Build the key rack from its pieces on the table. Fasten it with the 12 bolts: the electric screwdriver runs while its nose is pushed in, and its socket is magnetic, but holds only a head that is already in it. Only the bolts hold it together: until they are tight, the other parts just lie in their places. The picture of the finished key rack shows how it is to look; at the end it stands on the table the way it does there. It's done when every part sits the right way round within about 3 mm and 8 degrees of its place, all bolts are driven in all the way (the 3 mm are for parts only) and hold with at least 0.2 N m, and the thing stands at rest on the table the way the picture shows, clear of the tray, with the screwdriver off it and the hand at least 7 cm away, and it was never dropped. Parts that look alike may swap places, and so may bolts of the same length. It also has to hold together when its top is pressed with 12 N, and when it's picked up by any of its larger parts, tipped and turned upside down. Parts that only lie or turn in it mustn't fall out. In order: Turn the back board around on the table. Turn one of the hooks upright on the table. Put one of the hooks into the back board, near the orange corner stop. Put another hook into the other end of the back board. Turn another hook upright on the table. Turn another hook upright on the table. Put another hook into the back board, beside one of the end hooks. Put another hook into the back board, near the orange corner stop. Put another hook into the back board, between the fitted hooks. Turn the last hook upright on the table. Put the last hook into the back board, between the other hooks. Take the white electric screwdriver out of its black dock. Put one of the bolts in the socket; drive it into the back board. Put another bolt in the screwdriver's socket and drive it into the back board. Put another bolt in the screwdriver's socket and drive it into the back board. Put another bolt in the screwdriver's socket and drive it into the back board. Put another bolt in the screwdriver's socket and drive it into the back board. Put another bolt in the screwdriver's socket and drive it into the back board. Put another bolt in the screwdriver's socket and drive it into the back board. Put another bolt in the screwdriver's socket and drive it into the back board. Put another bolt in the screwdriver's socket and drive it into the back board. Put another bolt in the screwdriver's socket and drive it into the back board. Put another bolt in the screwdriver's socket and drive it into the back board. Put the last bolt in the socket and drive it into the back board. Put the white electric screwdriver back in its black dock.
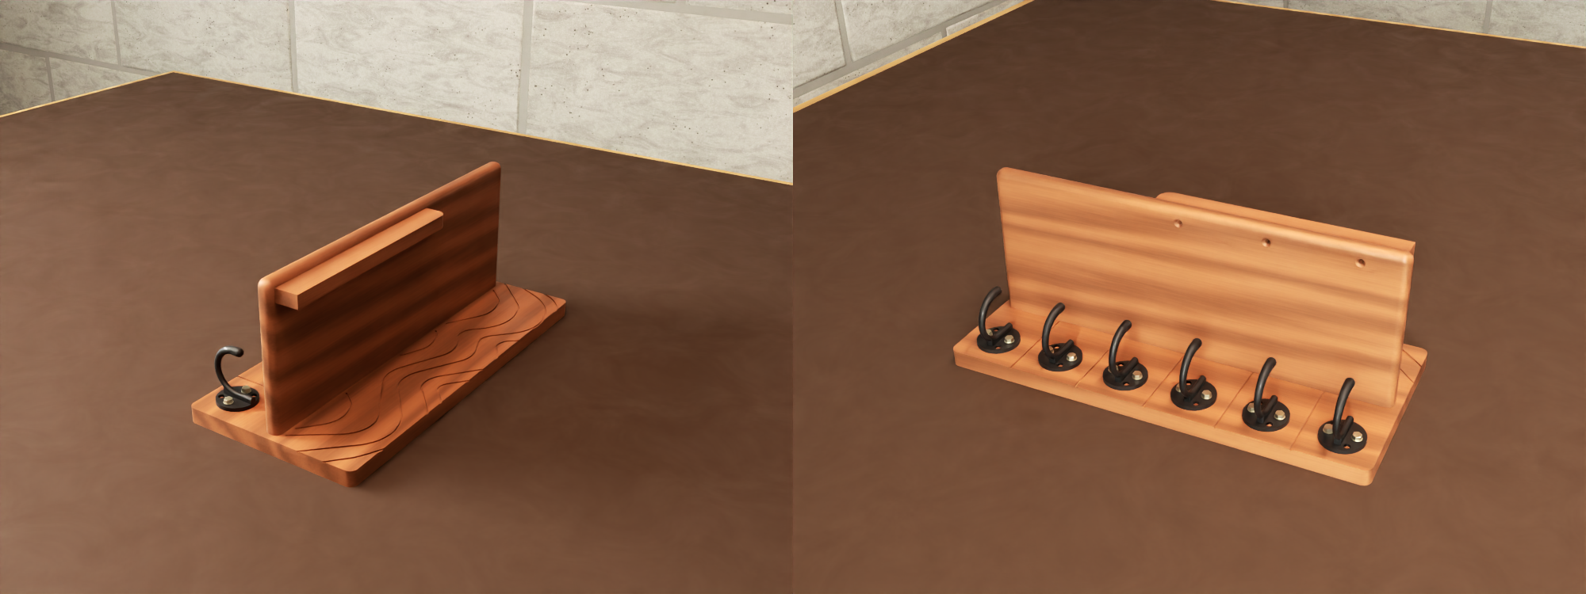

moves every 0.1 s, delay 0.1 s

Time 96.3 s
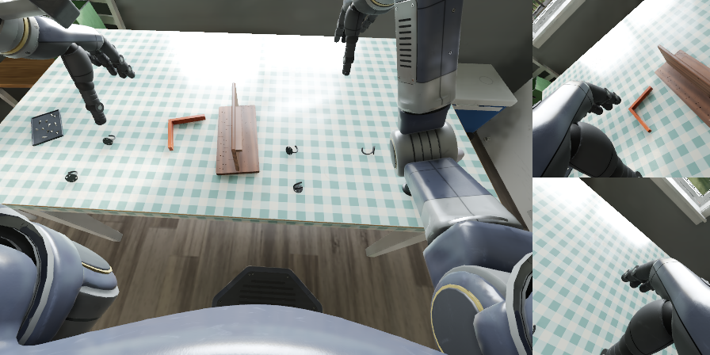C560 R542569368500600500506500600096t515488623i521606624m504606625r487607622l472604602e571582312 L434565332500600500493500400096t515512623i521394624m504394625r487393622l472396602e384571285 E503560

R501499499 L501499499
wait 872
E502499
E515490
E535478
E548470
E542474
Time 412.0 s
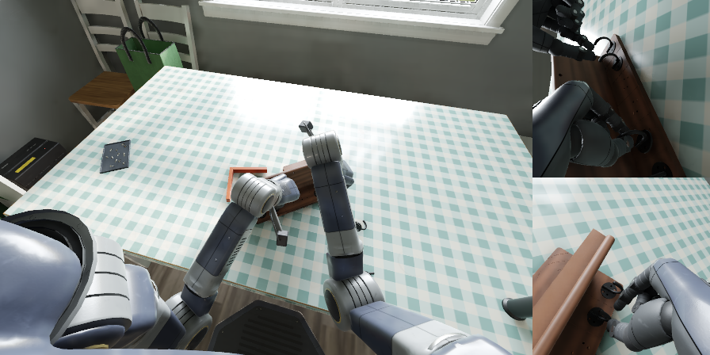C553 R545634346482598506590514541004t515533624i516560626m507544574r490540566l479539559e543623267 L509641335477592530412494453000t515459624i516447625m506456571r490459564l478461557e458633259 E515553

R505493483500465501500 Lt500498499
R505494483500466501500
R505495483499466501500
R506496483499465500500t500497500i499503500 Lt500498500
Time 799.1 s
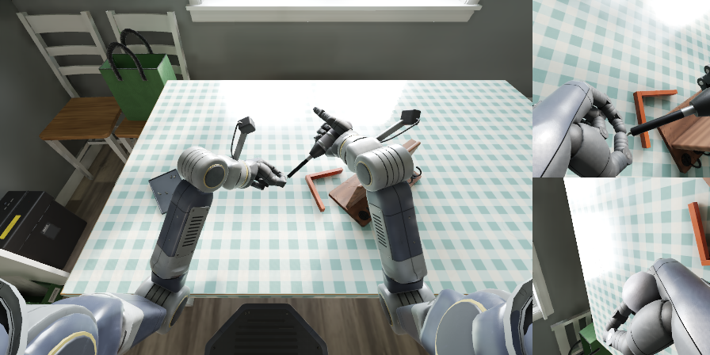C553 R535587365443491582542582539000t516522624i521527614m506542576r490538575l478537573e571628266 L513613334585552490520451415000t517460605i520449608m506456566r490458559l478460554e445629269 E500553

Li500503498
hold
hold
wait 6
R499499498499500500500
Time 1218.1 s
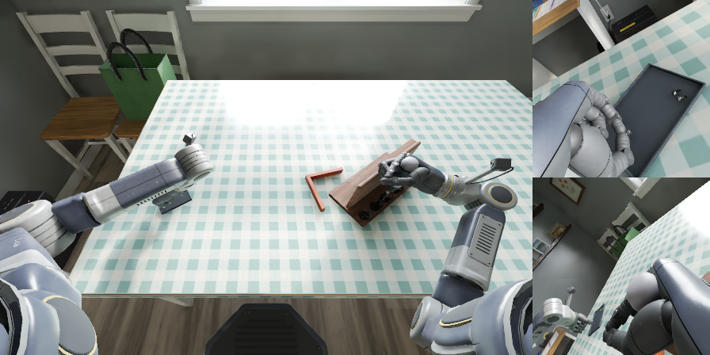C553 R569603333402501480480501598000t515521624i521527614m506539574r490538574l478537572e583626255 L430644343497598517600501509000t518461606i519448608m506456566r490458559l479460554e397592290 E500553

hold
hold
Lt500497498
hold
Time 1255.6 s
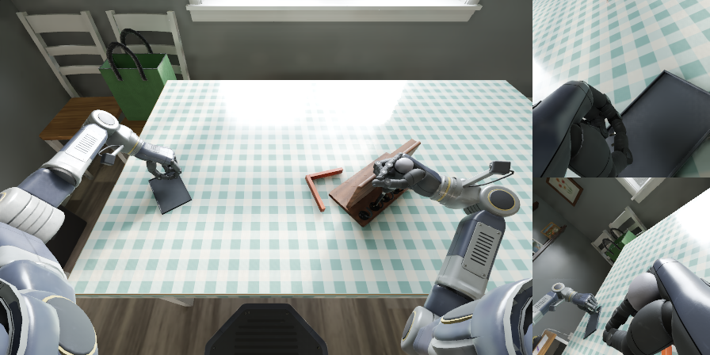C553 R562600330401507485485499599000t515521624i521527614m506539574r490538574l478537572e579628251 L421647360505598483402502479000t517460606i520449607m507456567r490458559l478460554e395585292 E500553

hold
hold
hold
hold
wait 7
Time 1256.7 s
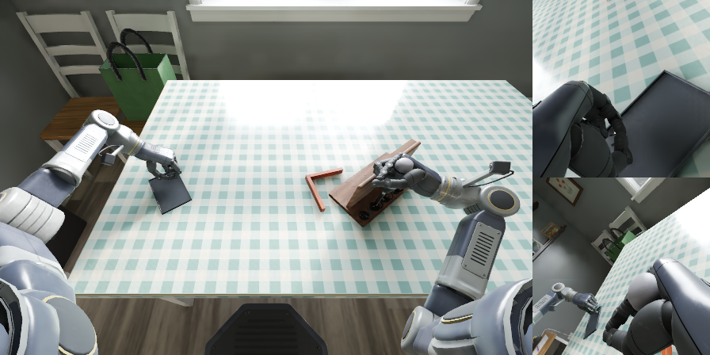C553 R562600330401507485485499599000t515521624i521527614m506539574r490538574l478537572e579628251 L421647360505598483402502479000t517460606i520449607m507456567r490458559l478460554e395585292 E500553

hold
hold
hold
hold
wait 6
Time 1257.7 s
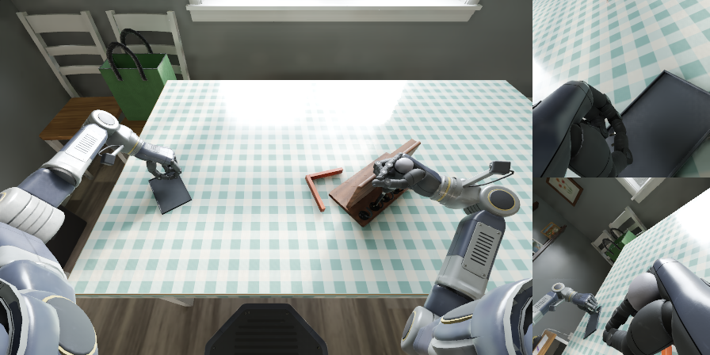C553 R562600330401507485485499599000t515521624i521527614m506539574r490538573l478537572e579628251 L421647360505598483402502479000t517460606i520449607m507456567r490458559l478460554e395585292 E500553

R501502499 L500501499
R502505499500500500500 L500503499
R503505499 L501504499
R503503498 L501504499
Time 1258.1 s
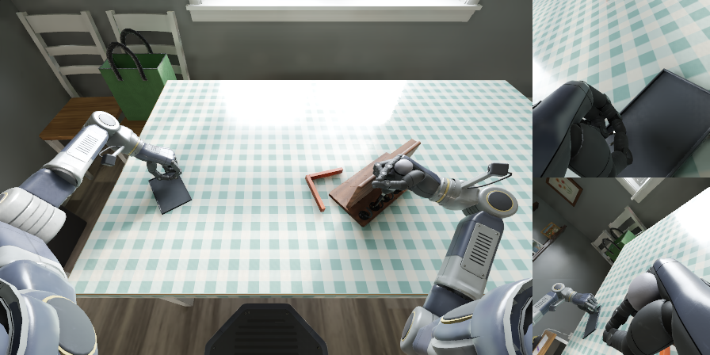C553 R563602330401506485485499599000t515521624i521527614m506539574r490538573l478537572e578628251 L421648360505598483402502479000t517460606i520449607m507456567r490458559l478460553e396585292 E500553

R500502499 L501503499
R497502501 L500502499
R496502502 L500501501
R498501500 L500500505
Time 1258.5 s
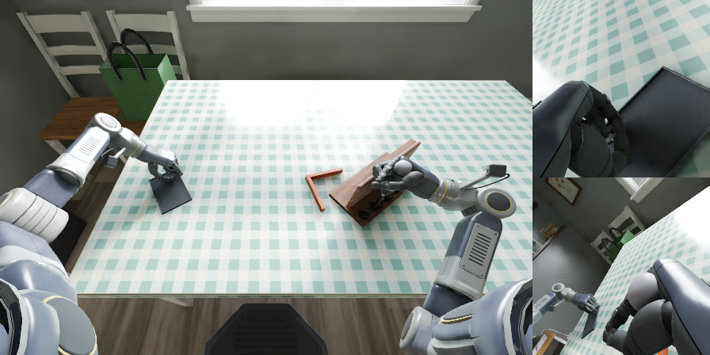C553 R563603330401507485485499599000t515521624i521527614m506539574r490538573l478537572e578628251 L422649361505598483402502479000t517460606i520449607m507456567r490458559l478460554e396586293 E500553

R501501498 L499499506
R504501496 L499499506
R503501496 L499499505
R501501497 L500498504
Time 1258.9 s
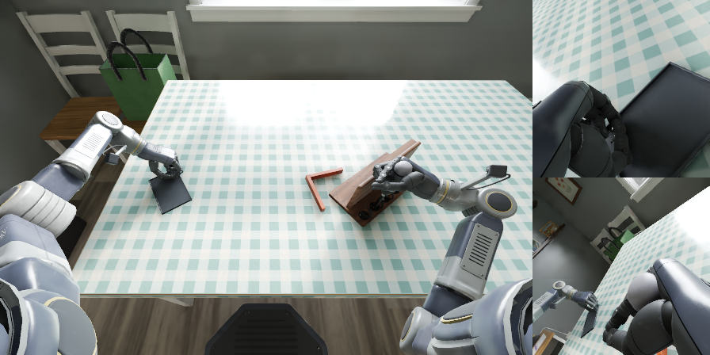C553 R563603330401507485485498599000t515521624i521527614m506539574r490538574l478537572e578628250 L421649363506598483402502479000t517460606i520449607m507456567r490458559l478460554e399585296 E500553

R499501500 L500497502
R497501502 L500496500
R498501503 L500494499t500499499i500501499m500501501r500500501l501500501
R500500501 L500493499t500502500i499496500m500501504r499500503l501501503
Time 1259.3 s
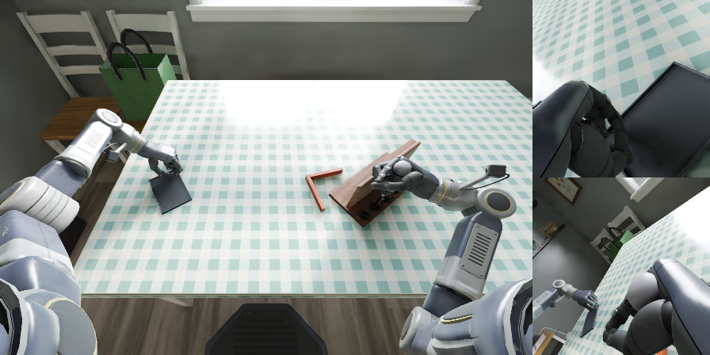C553 R563603330401508485485498599000t516521624i521527614m506539574r490538573l478537572e578629251 L421648365505598483402502479000t517460606i520449607m507456567r490458559l478460554e400584297 E500553

R503500499 L501495499t500505501i499492501m500502505r500500504l500501503
R505501497 Lt500506501i499492501m500502504r500500504l500500503
R503501497 Lt500504500m500500502r500500502l500500503
R499502499 L500499499m500499502r500500502l500500502
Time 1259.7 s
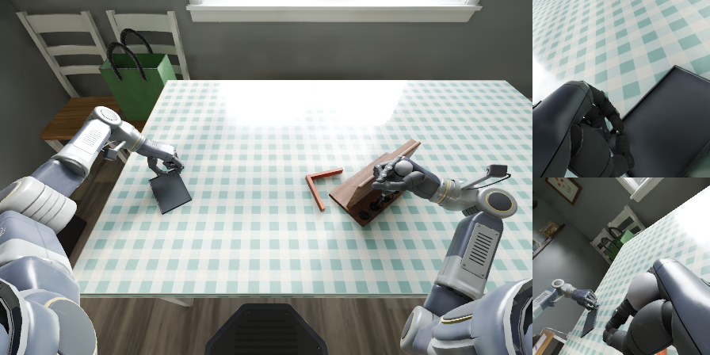C553 R564603330401507485485498599000t515521624i521527614m506539574r490538574l478537572e579628251 L421647365505598483402502479001t517465607i518441608m507458572r490459564l479460557e400584297 E500553

R498502500
R499502500 Lm500499502r500501501l500501501
Lr500501501
hold
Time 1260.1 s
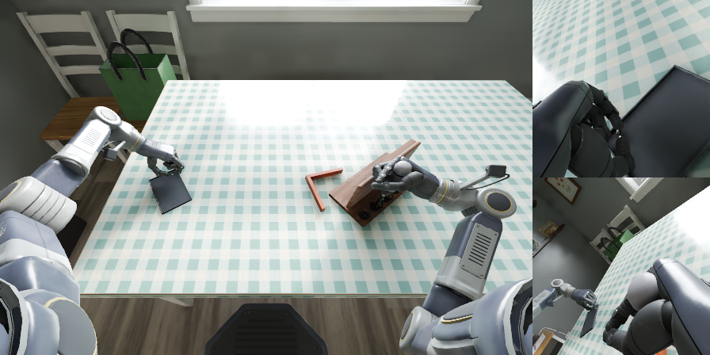C553 R563603330401508485485498599000t516521624i521527614m506539574r490538573l478537572e578629251 L421647365505598483402502479003t517466606i518440608m507457574r490459565l479461559e400584297 E500553

hold
hold
hold
hold
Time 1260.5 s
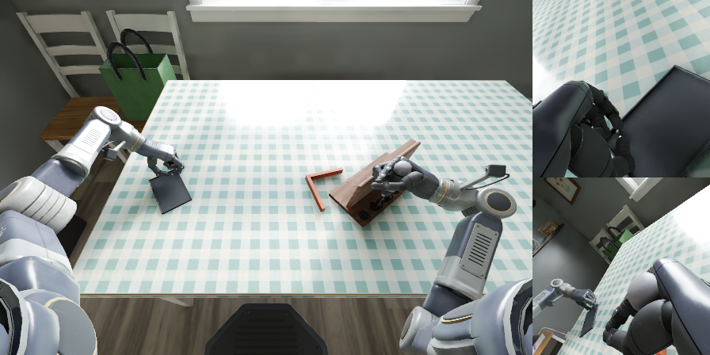C553 R563603330401508485485499599000t516521624i521527614m506539574r490538573l478537572e578629251 L421647365505598483402502479003t517466606i518440608m507456574r490460566l479461560e400584297 E500553

hold
hold
hold
hold
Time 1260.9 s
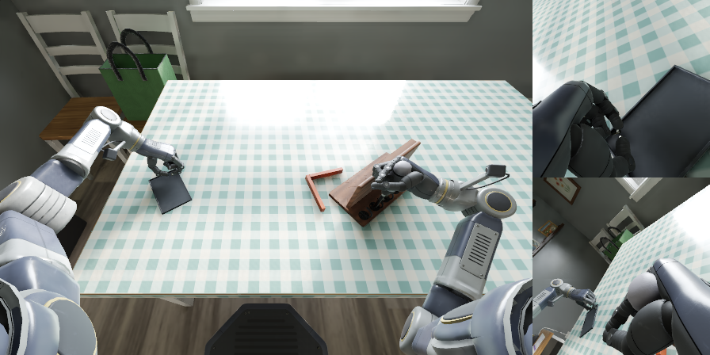C553 R563603330401508485485499599000t516521624i521527614m506539574r490538573l478537572e578629251 L421647365505598483402502479003t517466606i518440608m507456574r490460566l479461560e400584297 E500553

hold
hold
hold
hold
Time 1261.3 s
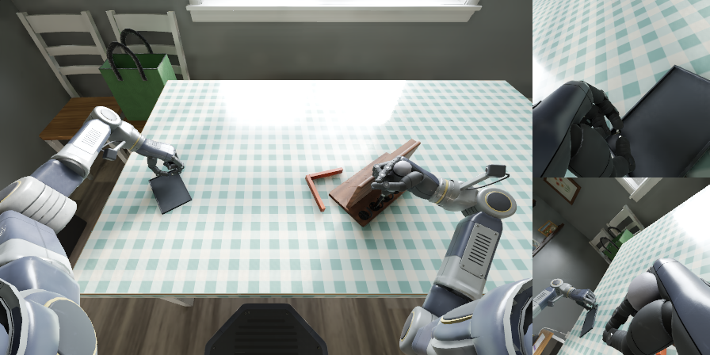C553 R563603330401508485485499599000t516521624i521527614m506539574r490538573l478537572e578629251 L421647365505598483402502479003t517466606i518440608m507456574r490460566l479461560e400584297 E500553

hold
hold
hold
hold
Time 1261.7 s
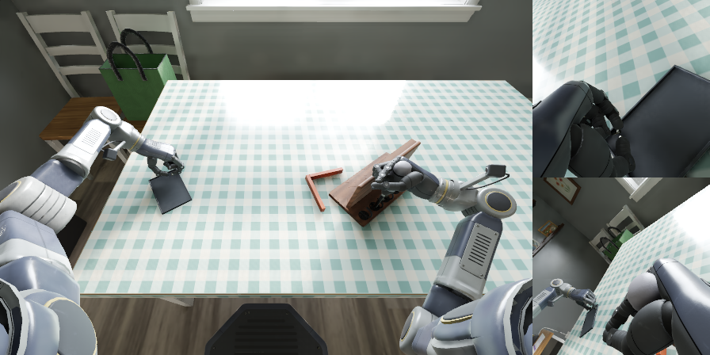C553 R563603330401508485485499599000t516521624i521527614m506539574r490538573l478537572e578629251 L421647365505598483402502479003t517466606i518440608m507456574r490460566l479461560e400584297 E500553

hold
hold
hold
hold
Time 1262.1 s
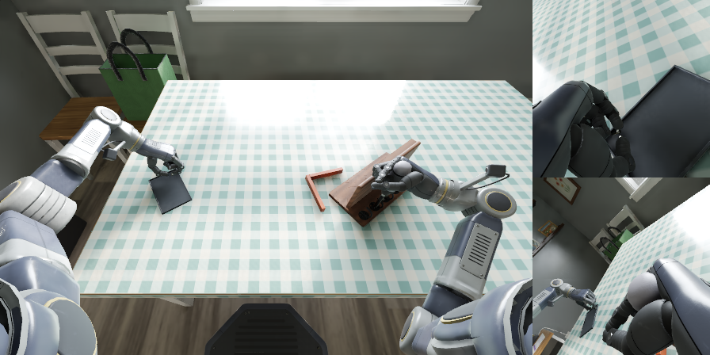C553 R563603330401508485485499599000t516521624i521527614m506539574r490538573l478537572e578629251 L421647365505598483402502479003t517466606i518440608m507456574r490460566l479461560e400584297 E500553

hold
hold
hold
hold
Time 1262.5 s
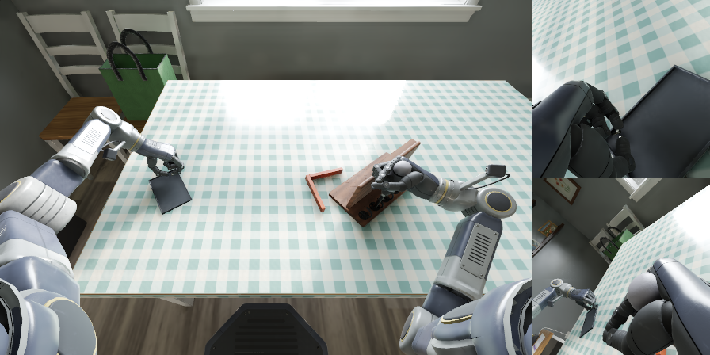C553 R563603330401508485485499599000t516521624i521527614m506539574r490538573l478537572e578629251 L421647365505598483402502479003t517466606i518440608m507456574r490460566l479461560e400584297 E500553

hold
R500502499
hold
hold
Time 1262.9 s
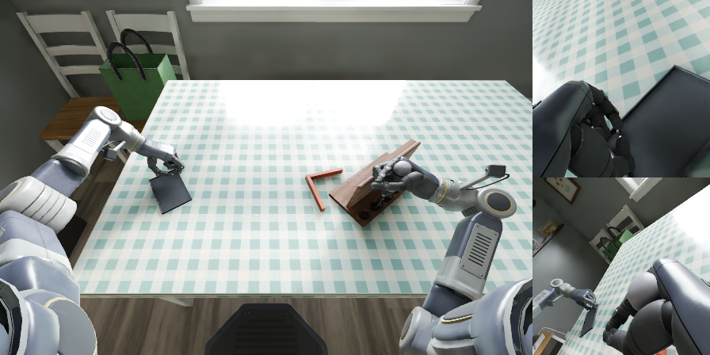C553 R563603330401508485485499599000t516521624i521527614m506539574r490538573l478537572e578629251 L421647365505598483402502479003t517466606i518440608m507456574r490460566l479461560e400584297 E500553

hold
hold
hold
hold
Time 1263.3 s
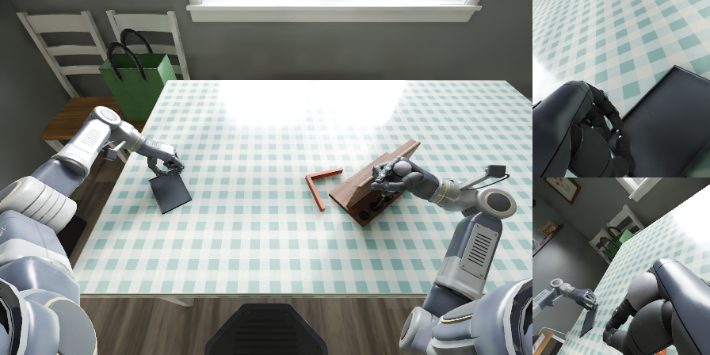C553 R563603330401508485485499599000t516521624i521527614m506539574r490538573l478537572e578629251 L421647365505598483402502479003t517466606i518440608m507456574r490460566l479461560e400584297 E500553

hold
hold
hold
hold
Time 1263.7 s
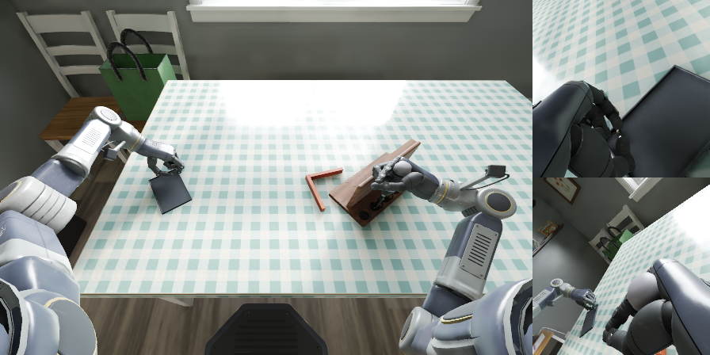C553 R563603330401508485485499599000t516521624i521527614m506539574r490538573l478537572e578629251 L421647365505598483402502479003t517466606i518440608m507456574r490460566l479461560e400584297 E500553

hold
hold
hold
hold
